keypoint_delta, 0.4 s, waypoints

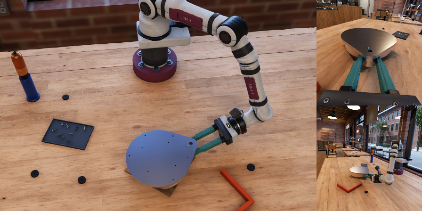R 107 914 596, -90 23 -38, -39 0 92, 31. Camera 954, 0 77 64, 100 0 0

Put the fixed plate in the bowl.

R499501500506501485494501512
